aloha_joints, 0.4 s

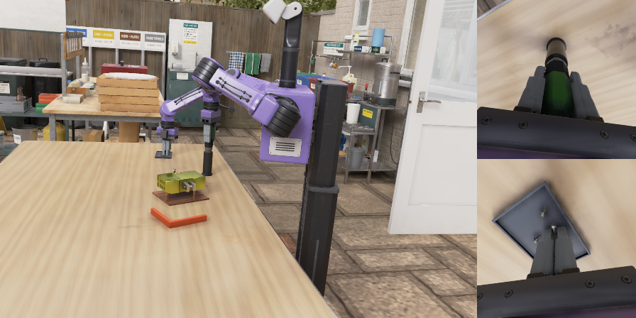R joints 110 46 35 70 -37 -68 -53, 576 -416 776, 1 5 -100, -98 21 0, 6. L joints 116 -13 75 86 -36 -87 98, 344 -170 919, 0 0 -100, 32 95 0, 32. Torso joints 678. Base. Camera 132 1656 1320, 4 -97 -25, -100 -6 7
[2.028, -0.221, 1.316, 1.494, -0.634, -1.521, 1.705, 0.34, 1.914, 0.801, 0.606, 1.214, -0.650, -1.193, -0.918, 0.06, 0.678, 0.000, 0.000, 0.000]

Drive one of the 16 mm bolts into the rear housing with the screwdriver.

[2.028, -0.221, 1.316, 1.493, -0.632, -1.522, 1.704, 0.24, 1.914, 0.802, 0.607, 1.213, -0.648, -1.194, -0.919, 0.08, 0.678, 0.000, 0.000, 0.000]
